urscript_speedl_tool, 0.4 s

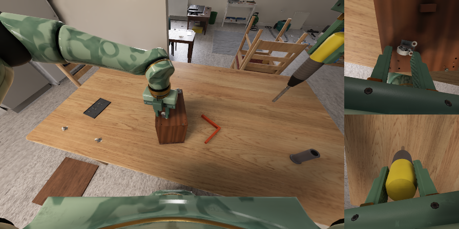R 388 147 301, -9 100 -1, -13 0 99, 37. L -39 381 280, 0 100 -1, 98 0 -20, 30. Base. Head 0 54. Camera 587, 0 81 59, 100 0 0

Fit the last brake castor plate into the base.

speedl(in_tool([0.000, 0.000, 0.000, 0.00, 0.00, 0.00]), a=5) # right
rq_move(255) # right
speedl(in_tool([0.000, -0.001, 0.001, 0.00, 0.02, 0.00]), a=5) # left
rq_move(198) # left
set_base([0.000, 0.000, 0.000])
set_head([0.00, 0.00])
